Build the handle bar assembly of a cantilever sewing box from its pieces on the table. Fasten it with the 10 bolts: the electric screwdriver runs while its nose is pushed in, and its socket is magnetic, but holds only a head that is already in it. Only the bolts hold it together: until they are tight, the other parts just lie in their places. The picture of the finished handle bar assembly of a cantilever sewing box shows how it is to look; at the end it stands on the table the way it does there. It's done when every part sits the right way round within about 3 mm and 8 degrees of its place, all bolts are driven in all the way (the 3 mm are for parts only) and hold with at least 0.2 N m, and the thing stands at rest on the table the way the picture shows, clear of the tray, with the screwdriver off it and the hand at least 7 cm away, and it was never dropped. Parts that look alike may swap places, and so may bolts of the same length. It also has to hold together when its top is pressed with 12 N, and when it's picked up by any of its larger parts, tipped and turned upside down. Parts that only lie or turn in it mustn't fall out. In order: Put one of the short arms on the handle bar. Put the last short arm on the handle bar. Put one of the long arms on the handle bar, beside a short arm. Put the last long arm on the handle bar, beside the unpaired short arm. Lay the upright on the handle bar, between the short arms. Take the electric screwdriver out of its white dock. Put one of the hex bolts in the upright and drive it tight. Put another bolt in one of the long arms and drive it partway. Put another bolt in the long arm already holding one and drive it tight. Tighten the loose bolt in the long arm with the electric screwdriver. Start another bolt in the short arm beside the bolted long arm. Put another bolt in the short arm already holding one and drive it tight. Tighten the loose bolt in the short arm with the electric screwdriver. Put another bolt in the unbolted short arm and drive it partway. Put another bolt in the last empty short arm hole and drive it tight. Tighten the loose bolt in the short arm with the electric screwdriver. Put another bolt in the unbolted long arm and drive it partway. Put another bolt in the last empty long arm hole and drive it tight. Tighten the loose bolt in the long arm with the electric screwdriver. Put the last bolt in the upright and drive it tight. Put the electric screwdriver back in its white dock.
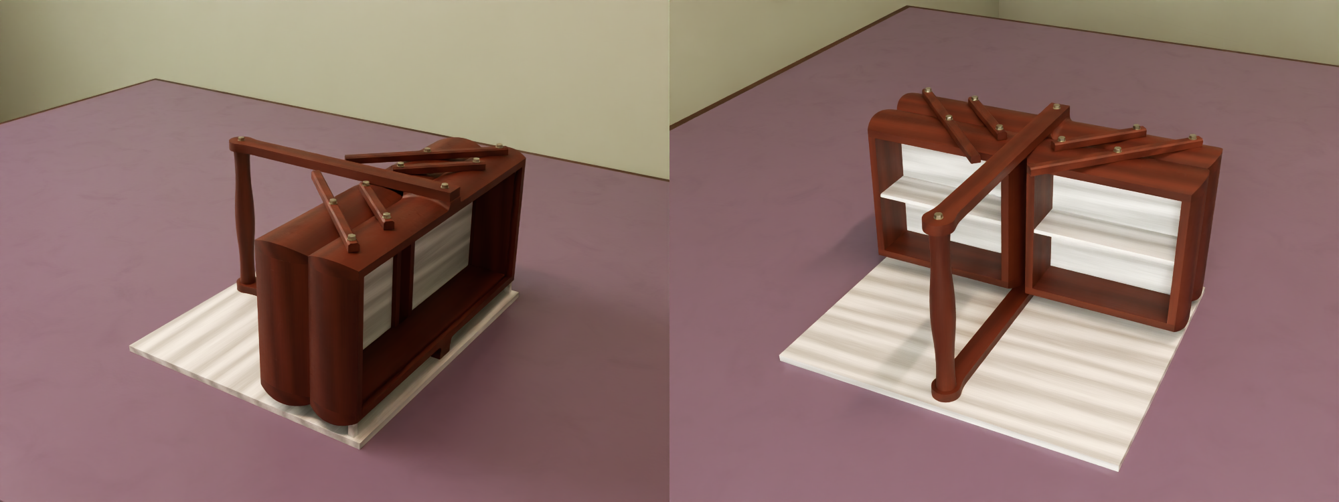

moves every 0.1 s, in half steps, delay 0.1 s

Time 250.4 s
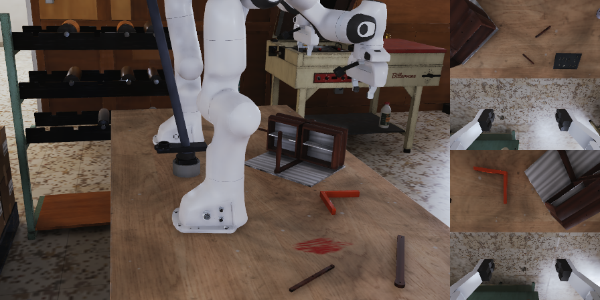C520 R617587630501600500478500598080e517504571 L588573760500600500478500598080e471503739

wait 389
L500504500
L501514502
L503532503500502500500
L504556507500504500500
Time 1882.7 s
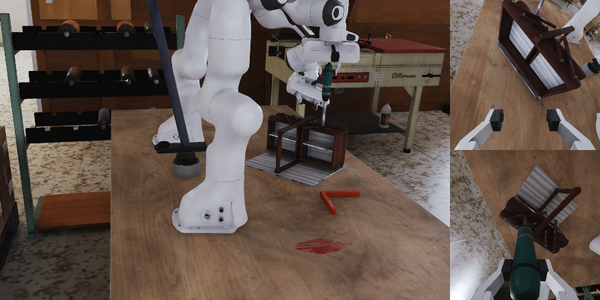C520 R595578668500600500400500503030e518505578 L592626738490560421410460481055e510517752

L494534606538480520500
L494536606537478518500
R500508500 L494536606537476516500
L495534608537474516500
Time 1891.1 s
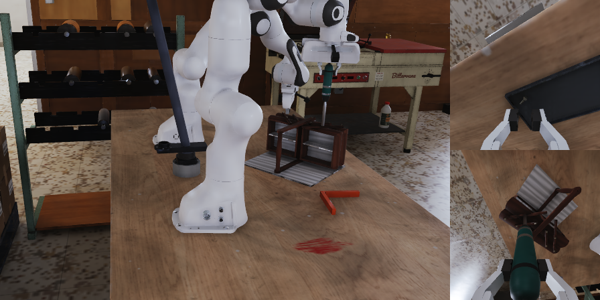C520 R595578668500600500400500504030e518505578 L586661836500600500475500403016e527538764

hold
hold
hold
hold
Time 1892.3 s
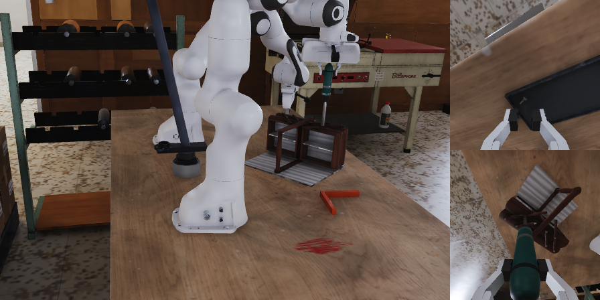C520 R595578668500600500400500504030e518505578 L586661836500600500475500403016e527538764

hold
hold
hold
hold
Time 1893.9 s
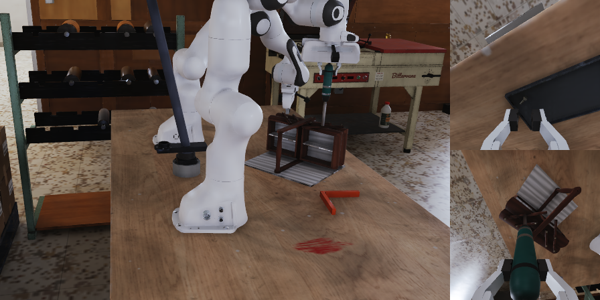C520 R595578668500600500400500504030e518505578 L586661836500600500475500403016e527538764

hold
hold
hold
hold
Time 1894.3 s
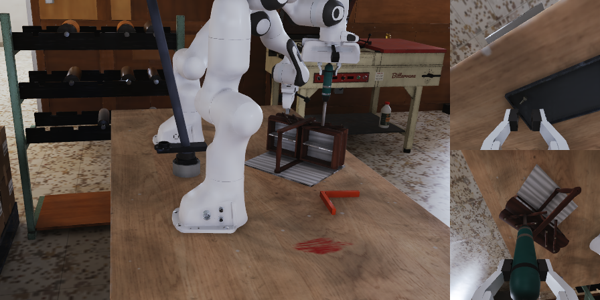C520 R595578668500600500400500504030e518505578 L586661836500600500475500403016e527538764

hold
hold
hold
hold
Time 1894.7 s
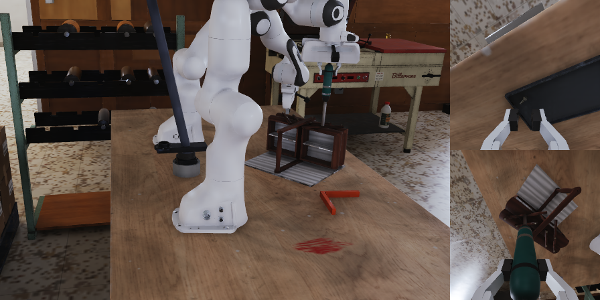C520 R595578668500600500400500504030e518505578 L586661836500600500475500403016e527538764

hold
hold
hold
hold
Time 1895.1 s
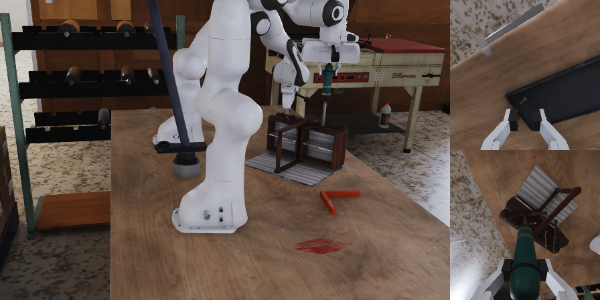C520 R595578668500600500400500504030e518505578 L586661836500600500475500403016e527538764

hold
hold
hold
hold
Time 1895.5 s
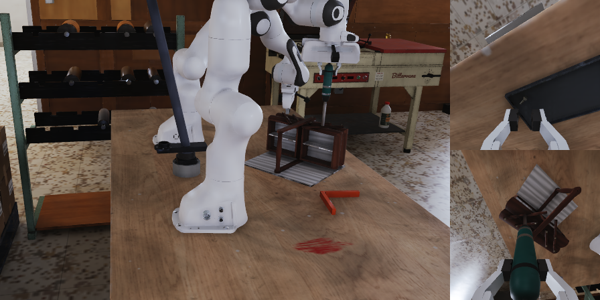C520 R595578668500600500400500504030e518505578 L586661836500600500475500403016e527538764

hold
hold
hold
hold
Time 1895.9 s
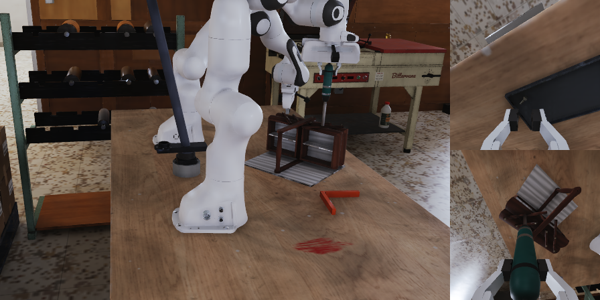C520 R595578668500600500400500504030e518505578 L586661836500600500475500403016e527538764

hold
hold
hold
hold
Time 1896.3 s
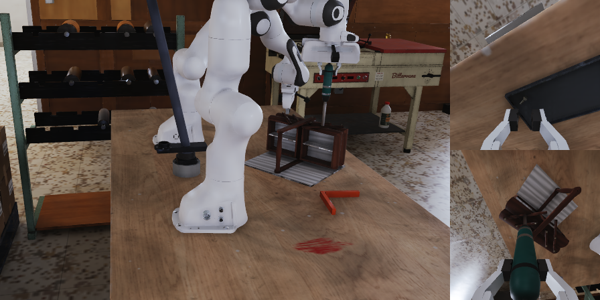C520 R595578668500600500400500504030e518505578 L586661836500600500475500403016e527538764

hold
hold
hold
hold
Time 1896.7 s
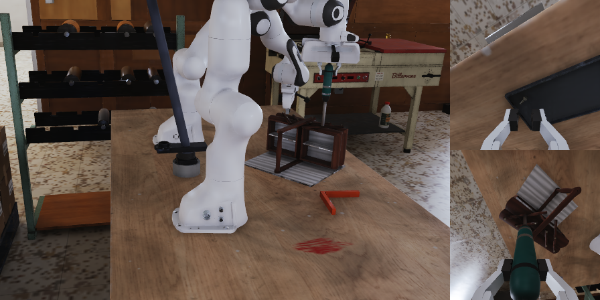C520 R595578668500600500400500504030e518505578 L586661836500600500475500403016e527538764

hold
hold
hold
hold
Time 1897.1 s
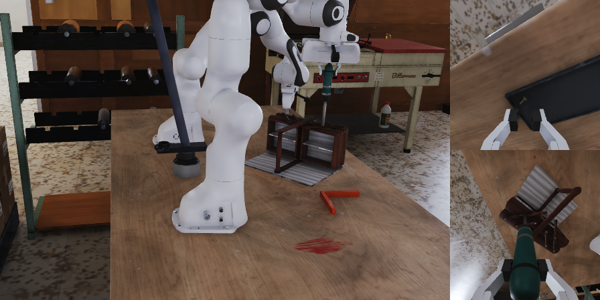C520 R595578668500600500400500504030e518505578 L586661836500600500475500403016e527538764

hold
hold
hold
hold
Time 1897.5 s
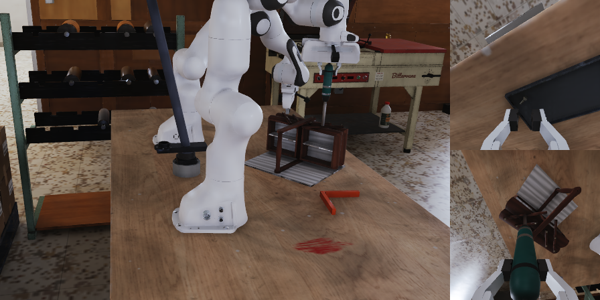C520 R595578668500600500400500504030e518505578 L586661836500600500475500403016e527538764

hold
hold
hold
hold
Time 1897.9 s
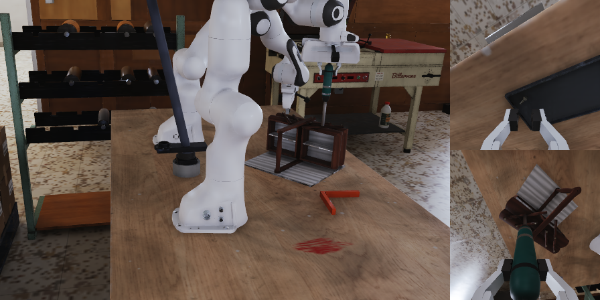C520 R595578668500600500400500504030e518505578 L586661836500600500475500403016e527538764

hold
hold
hold
hold
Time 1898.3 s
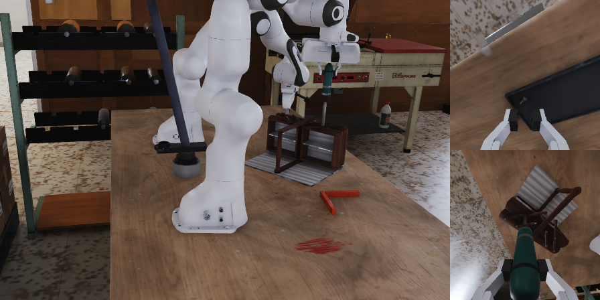C520 R595578668500600500400500504030e518505578 L586661836500600500475500403016e527538764

hold
hold
L500500500500502500483
L502500500500510500500
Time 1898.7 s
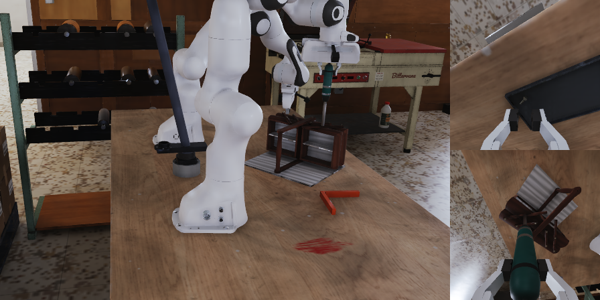C520 R595578668500600500400500504030e518505578 L586661836500600500475500403016e527538764

L504500501500520500500
L508500502500536500500
L511500505500550500500
L513500507500556500500
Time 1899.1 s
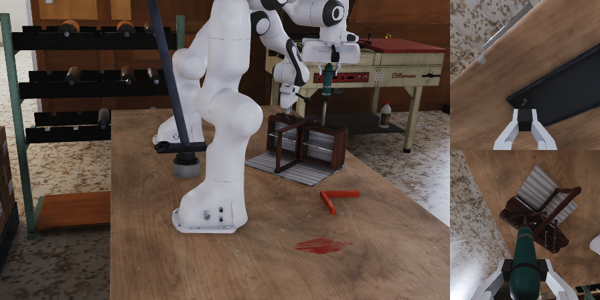C520 R595578668500600500400500504030e518505578 L587661836500600500461500408000e527538765

L513502507500558500500
L513502505500554500500
L509502504500546500500
L505502503500532500500
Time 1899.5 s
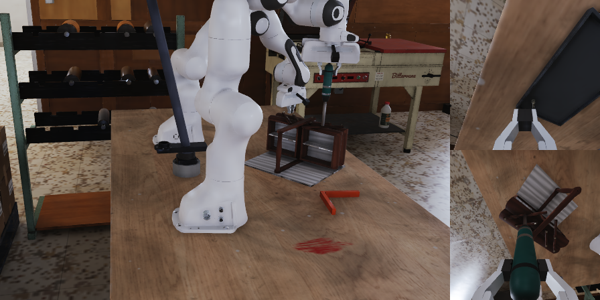C520 R595578668500600500400500504030e518505578 L590661838499600500426500432000e526539769

L503500503500520500500
hold
hold
hold
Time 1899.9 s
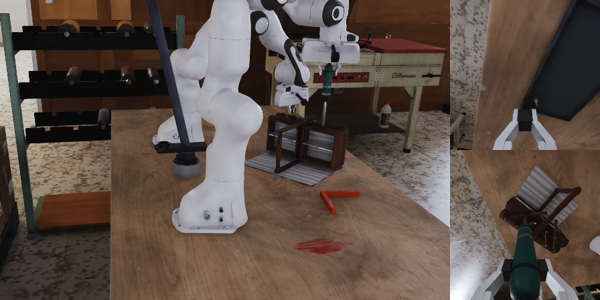C520 R595578668500600500400500504030e518505578 L591661838499600500416499446000e525540770

hold
hold
hold
hold
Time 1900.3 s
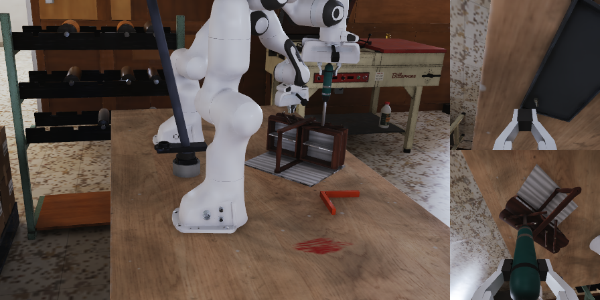C520 R595578668500600500400500504030e518505578 L591661838499600500416500446000e525540770

hold
hold
hold
hold
